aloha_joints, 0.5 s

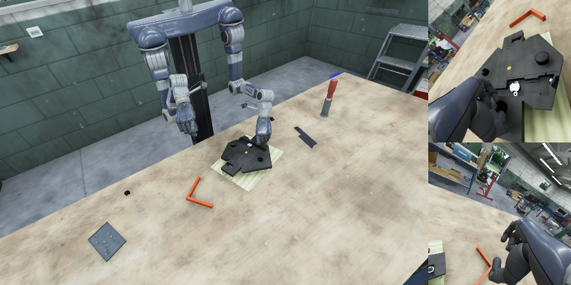R joints 19 8 -24 134 -16 -90 26, 443 -230 277, 32 0 -95, 86 -42 29, 20, tips 17 22 106, 17 71 108, 6 43 74, -10 40 66, -22 39 59. L joints 4 7 -10 94 23 -72 -37, 455 99 56, -3 0 -100, -75 66 2, 10, tips 17 -29 107, 18 -64 108, 6 -45 65, -10 -42 58, -21 -41 52. Torso joints 631. Base. Camera 1070 -433 829, -67 30 -68, 50 86 -12
[0.077, 0.119, -0.173, 1.638, 0.405, -1.260, -0.646, 0.11, 0.017, -0.029, 0.107, 0.018, -0.064, 0.108, 0.006, -0.045, 0.065, -0.010, -0.042, 0.058, -0.021, -0.041, 0.052, 0.331, 0.145, -0.421, 2.336, -0.283, -1.570, 0.457, 0.21, 0.017, 0.022, 0.106, 0.017, 0.071, 0.108, 0.006, 0.043, 0.074, -0.010, 0.040, 0.066, -0.022, 0.039, 0.059, 0.631, 0.000, 0.000, 0.000]

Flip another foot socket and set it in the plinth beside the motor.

[0.076, 0.119, -0.173, 1.636, 0.405, -1.258, -0.647, 0.13, 0.017, -0.027, 0.107, 0.018, -0.066, 0.108, 0.006, -0.045, 0.065, -0.010, -0.041, 0.058, -0.021, -0.041, 0.053, 0.331, 0.146, -0.421, 2.336, -0.283, -1.570, 0.457, 0.21, 0.017, 0.022, 0.106, 0.017, 0.071, 0.108, 0.006, 0.043, 0.074, -0.010, 0.040, 0.066, -0.021, 0.039, 0.059, 0.631, 0.000, 0.000, 0.000]
